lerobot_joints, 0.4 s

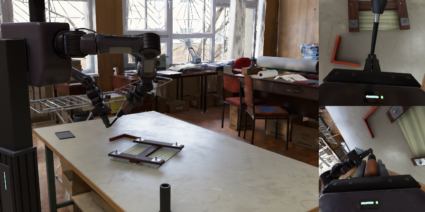R joints 91 51 -121 95 -26 30 -15, 495 -116 233, 0 71 -71, -41 -65 -64, 34. L joints 74 28 -112 80 -34 10 -127, 493 18 116, 1 -51 -86, -100 -1 0, 2. Torso joints 858. Base. Camera -931 -1360 651, 80 57 -21, 58 -82 0
{"right_j1.pos": 90.8, "right_j2.pos": 51.2, "right_j3.pos": -121.2, "right_j4.pos": 94.9, "right_j5.pos": -25.9, "right_j6.pos": 29.6, "right_j7.pos": -14.5, "right_grip.pos": 31, "left_j1.pos": 73.8, "left_j2.pos": 28.3, "left_j3.pos": -111.9, "left_j4.pos": 80.1, "left_j5.pos": -34.0, "left_j6.pos": 9.7, "left_j7.pos": -127.2, "left_grip.pos": 1, "t1.pos": 858.3, "forward.pos": 0.0, "left.pos": 0.0, "turn_left.pos": 0.0}

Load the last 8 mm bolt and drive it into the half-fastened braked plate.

{"right_j1.pos": 89.1, "right_j2.pos": 50.5, "right_j3.pos": -121.3, "right_j4.pos": 93.7, "right_j5.pos": -24.7, "right_j6.pos": 29.2, "right_j7.pos": -31.6, "right_grip.pos": 1, "left_j1.pos": 72.5, "left_j2.pos": 27.5, "left_j3.pos": -112.3, "left_j4.pos": 78.2, "left_j5.pos": -32.8, "left_j6.pos": 10.1, "left_j7.pos": -128.0, "left_grip.pos": 0, "t1.pos": 871.4, "forward.pos": -0.1, "left.pos": -0.2, "turn_left.pos": 0.0}
